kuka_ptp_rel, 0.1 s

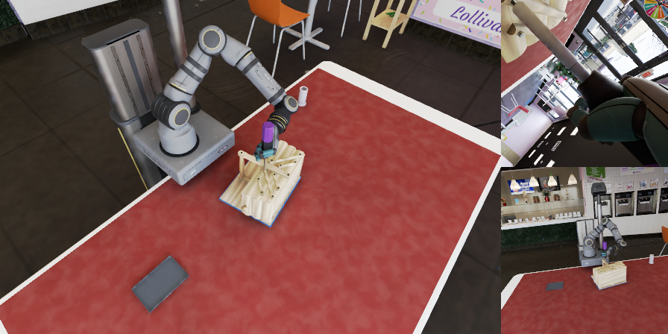R joints -91 43 -59 110 -44 81 35, 381 50 264, -35 -94 -8, 94 -34 -6, 0, tips 31 55 85, 17 29 61, 5 28 60. Torso joints 515. Base. Camera 761 -390 946, -40 46 -79, 74 67 1

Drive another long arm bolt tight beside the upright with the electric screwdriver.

; hold
